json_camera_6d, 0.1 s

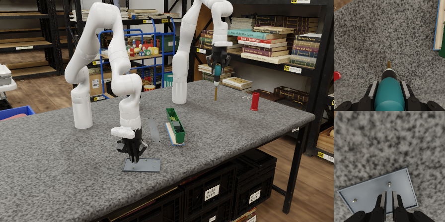R -130 183 1094, 3 88 47, -93 -15 34, 9. L 272 -218 1480, -1 93 37, -99 5 -13, 37. Camera 628, 1 -93 -37
{"right": {"position": [-0.130, 0.183, 1.094], "rotation": [-0.367, 0.442, -0.819, -0.930, -0.147, 0.337], "gripper": 0.009}, "left": {"position": [0.272, -0.218, 1.480], "rotation": [0.139, 0.369, -0.919, -0.990, 0.047, -0.131], "gripper": 0.037}}

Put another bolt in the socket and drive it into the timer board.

{"right": {"position": [-0.130, 0.184, 1.095], "rotation": [-0.364, 0.439, -0.821, -0.931, -0.144, 0.335], "gripper": 0.010}, "left": {"position": [0.272, -0.218, 1.480], "rotation": [0.139, 0.369, -0.919, -0.990, 0.047, -0.131], "gripper": 0.027}}
